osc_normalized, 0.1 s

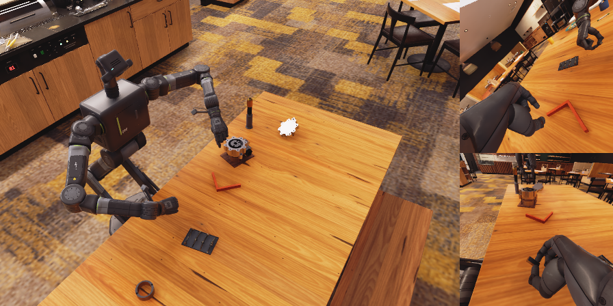R 435 -170 88, -48 25 -84, 48 88 -1, 1, tips 18 35 106, 19 56 108, 6 45 63, -10 43 56, -22 42 51. L 471 216 211, 23 -15 -96, -73 63 -27, 10, tips 16 -29 124, 15 -65 126, 6 -44 74, -10 -41 66, -21 -39 59. Base. Camera 1280 -867 1383, -42 61 -67, 84 55 -2

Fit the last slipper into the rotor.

[-0.007, 0.032, 0.024, 0.009, 0.069, -0.080, 1.00, 0.000, 0.000, 0.000, 0.000, 0.000, 0.000, 0.000, 0.000, 0.000, 0.000, 0.000, 0.000, 0.000, 0.000, 0.000, -0.019, -0.072, 0.005, 0.012, -0.037, -0.091, 0.80, 0.000, 0.000, 0.000, 0.000, 0.000, 0.000, 0.000, 0.000, 0.000, 0.000, 0.000, 0.000, 0.000, 0.000, 0.000, 0.000, 0.000, 0.000]
